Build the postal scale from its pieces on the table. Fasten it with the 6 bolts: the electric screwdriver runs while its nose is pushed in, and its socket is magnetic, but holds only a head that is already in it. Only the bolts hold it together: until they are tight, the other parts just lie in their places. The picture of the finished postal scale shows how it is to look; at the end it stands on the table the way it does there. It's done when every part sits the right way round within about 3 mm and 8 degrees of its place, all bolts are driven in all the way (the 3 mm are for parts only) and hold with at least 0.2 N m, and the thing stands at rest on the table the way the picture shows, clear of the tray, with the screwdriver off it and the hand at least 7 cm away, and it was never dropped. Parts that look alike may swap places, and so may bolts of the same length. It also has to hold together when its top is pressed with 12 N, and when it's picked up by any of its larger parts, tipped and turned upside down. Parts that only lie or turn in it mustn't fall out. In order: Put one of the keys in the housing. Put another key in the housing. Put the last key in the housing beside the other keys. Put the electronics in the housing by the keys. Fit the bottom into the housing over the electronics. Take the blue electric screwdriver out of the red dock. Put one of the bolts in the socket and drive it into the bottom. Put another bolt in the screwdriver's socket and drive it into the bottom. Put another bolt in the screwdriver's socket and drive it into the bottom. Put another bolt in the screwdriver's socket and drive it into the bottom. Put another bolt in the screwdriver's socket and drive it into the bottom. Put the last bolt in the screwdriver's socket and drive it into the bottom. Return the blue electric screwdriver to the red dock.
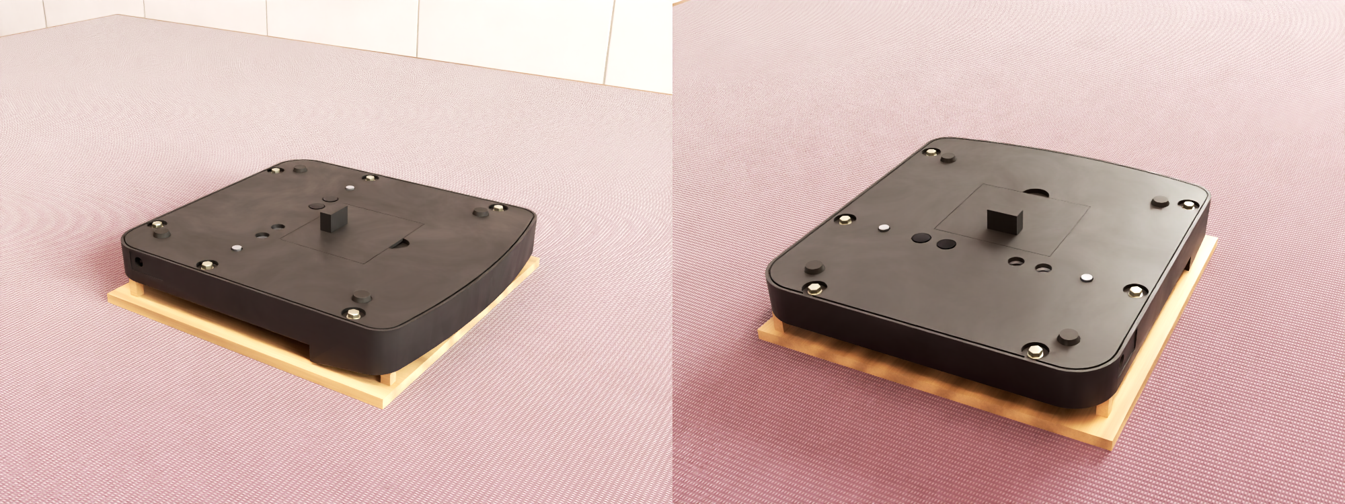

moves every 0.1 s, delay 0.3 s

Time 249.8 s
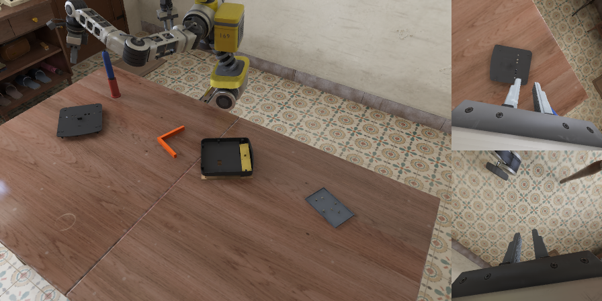C544 R422725727501600500413501451023e479654766 L347679557469595496482498598026e424649525

L496545488502499493500
L496551492503499492500
L496554493503499492500
L497553493503499492500
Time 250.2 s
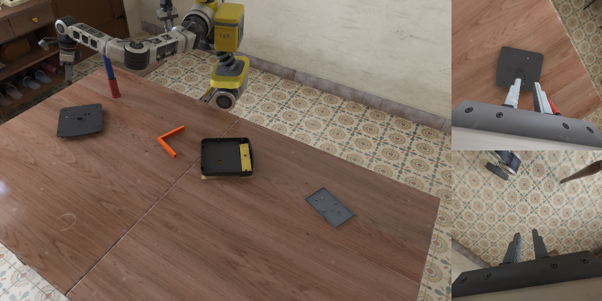C544 R422725727501600500413501451023e479654766 L343698547479598497480498598026e422653525

L499549493502499492500
L500545494502499492500e486510512
Re501503500 L501536496502499494500
L501525498501499496500e492508508
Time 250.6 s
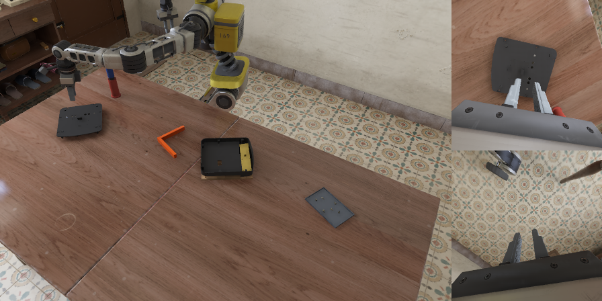C544 R422725727501600500413501451023e479654766 L342718544490600501478497597026e417659529

Re501502500 L501513499
L500503500501500499500e498499502
hold
hold
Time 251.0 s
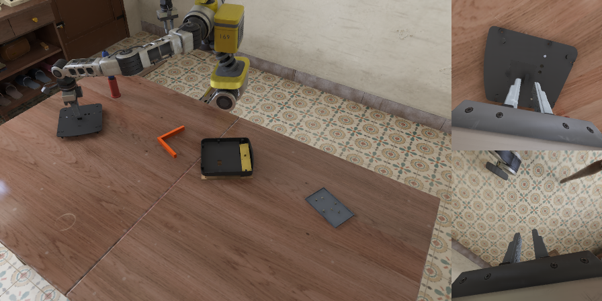C544 R422725727501600500413501451023e479654766 L342732543499600503476497597026e413663533

hold
hold
hold
hold
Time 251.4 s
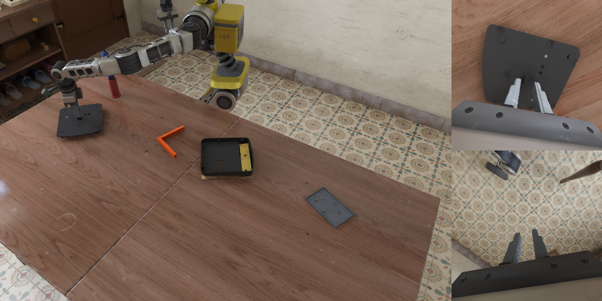C544 R422725727501600500413501451023e479654766 L342732543500600504476496597026e413663533

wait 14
L499503500
L499508500
L500511500
L500511501499500501500
L500510501
L501509501
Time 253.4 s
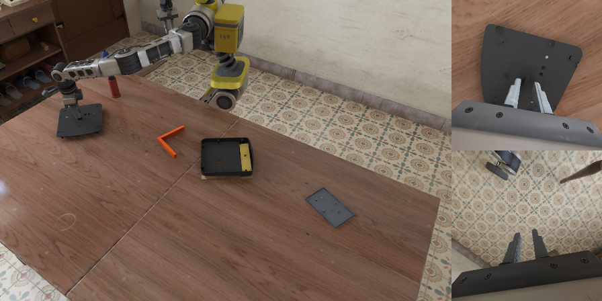C544 R422725727501600500413501451023e479654766 L342735543500600504476496597026e412664533

L501506500
hold
hold
L500500500500500500474
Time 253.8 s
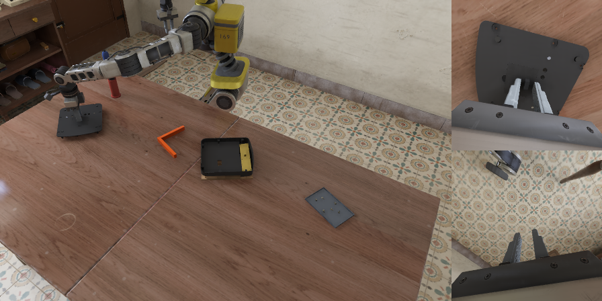C544 R422725727501600500413501451023e479654766 L343739543499600503476497597026e412665534

hold
hold
hold
hold
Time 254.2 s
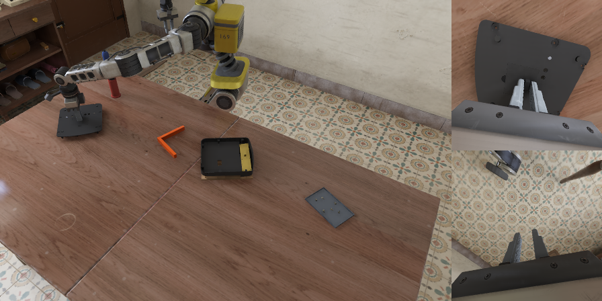C544 R422725727501600500413501451023e479654766 L343739543499600503476497597007e412665534

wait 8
L499495500
L498487500
L501476503500501500500
L506467508499502500500
L512465515499503500500
L518467521498504500500
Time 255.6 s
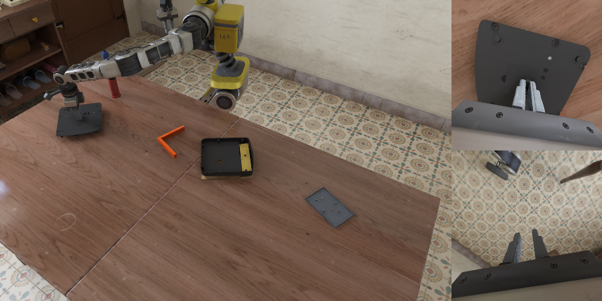C544 R422725726501600500413501451023e479654766 L342736543499600503477497597007e413663533

L518474520498503500500
L513482514499502500500
L507490508
hold
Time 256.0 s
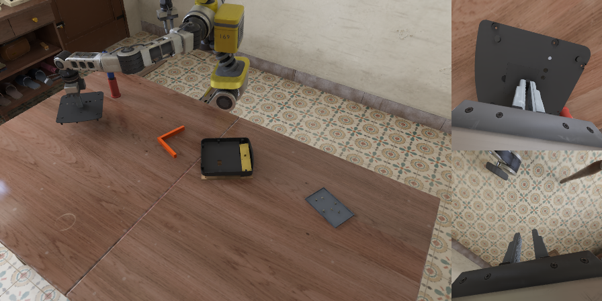C544 R422725727501600500413501451023e479654766 L348722550499600500481500598007e418658528

hold
hold
L500499500500501500500
hold
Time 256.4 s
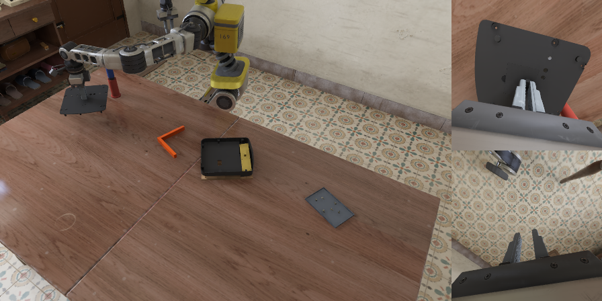C544 R422725727501600500413501451023e479654766 L351718553499600500483500598007e419658528

hold
hold
B494500500
B481500500
B465500501
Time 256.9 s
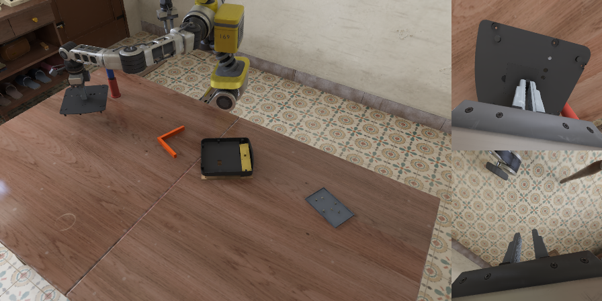C544 R422725727501600500413501451023e479654766 L351718553499600500483500599007e418658528

B453500501
L502498499 B448500501
B451500501
B460500501
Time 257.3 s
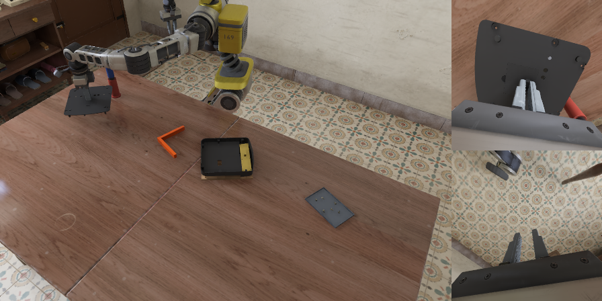C544 R431725724501600500413501451023e492654763 L361718551499600500483500599007e432658525

L499500501 B474500500
L498500501 B489500501
R497501499 L500500499500499499500 B494500508
R493501496500498500500 L505500491500498499500 B486500520
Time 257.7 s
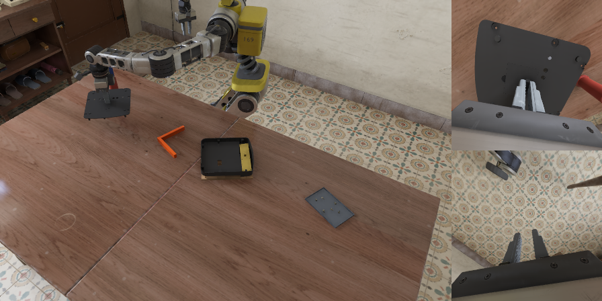C544 R451725719501600500413501450023e509654759 L381718546499600500483500599007e450658520

R490499490500496500500 L512498481500496500500 B474499533
R488498485500495500500 L518497474500495501500 B462498545
R485499484500495500500 L519498475500495501500 B453498556
R487500484500495500500 L519499477500495500500 B447497564
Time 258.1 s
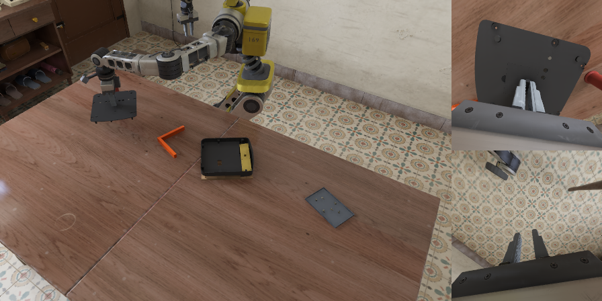C544 R450725714501600500416501445023e505653756 L391719537500600499477501597007e465658513

R490499485500495501500 L518499480500495500500 B442496570
R493500489500496501500 L515499486500497500500 B440496573
R496500492 L511498492500498500500 B439496574
R498500495500499500500 L505499496 B441496573
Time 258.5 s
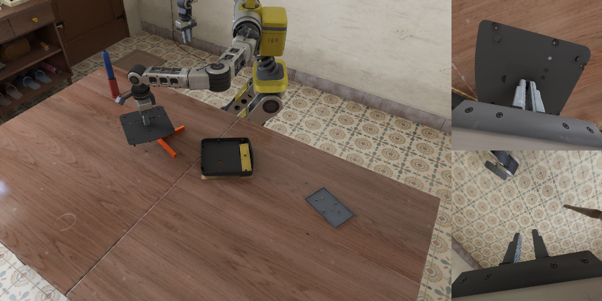C544 R453725690502600500433501426023e494652742 L439718503499600499453500588007e520659498

R499500500 L500499500 B444496569
R501500505500501500500 L495498504 B450497562
R502501510499502500500 L488498507500502500500 B457498553
R502501514499503500500 L482499509500504500500 B465499543
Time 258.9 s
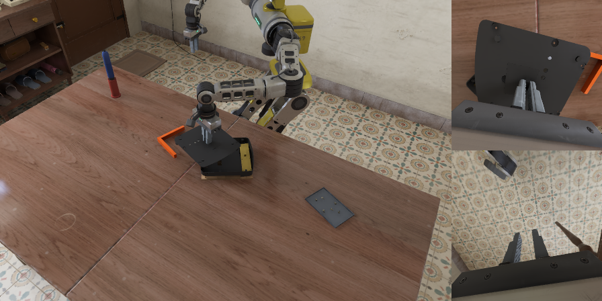C544 R468725664501600501456501410023e494651728 L507718481499600500431500572007e577660498

R503501518500504500500 L477500511500504499500 B475499531
R504500520500505500500 L472499512500505500500 B486499517
R504501522500506500500 L469499513499506500500e474494500
R504501521500506500500 L472499511499505500500
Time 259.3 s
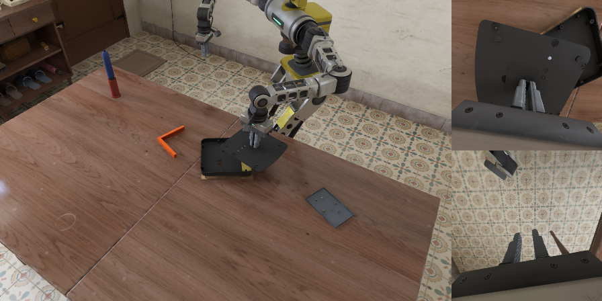C544 R480725660501600500464501407023e500652727 L535718481499600500424500565007e604659504

R504500514 L480499508500503500500
R503500507500502500500 L491500504
L497499501500501500500
hold
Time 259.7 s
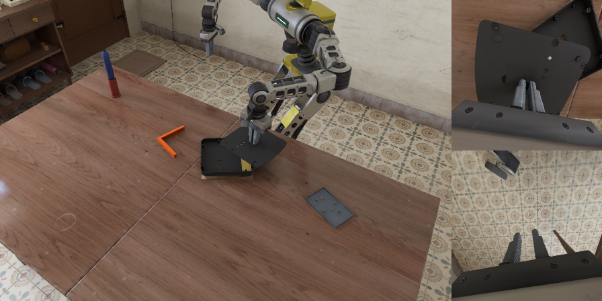C544 R483725668501600500458500409023e507654734 L527718486500600499428500570007e596657505

hold
hold
hold
hold
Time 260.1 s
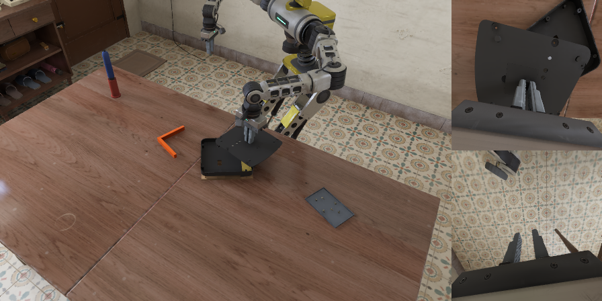C544 R483725668501600500457500409023e507655735 L526718486500600499429500571007e596657505

hold
L501499500 B501500503
R499500496500499500500 L505499498500499500500 B505500512
R497500490500497500500 L514499494500497500500 B511500525
R495500483500496500500 L522500490500496500500 B517501539
R495500480500495500500 L528500490500495500500 B521501550
R496500480500495500500 L529500492500495500500 B525501560
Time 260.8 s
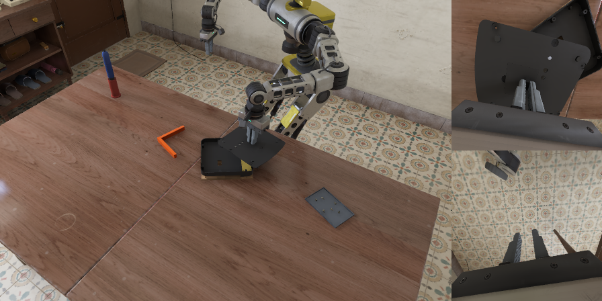C544 R479725662500600500463500407023e500654729 L533718482500600499425501566007e601658504

R498500482500495500500 L525499495500495500500 B528501567
R499500485500496500500 L521499497501496500500 B530502572
R500500489500497500500 L516499498501497500500 B530503574
R501500493 L511499500500498500500 B530503574
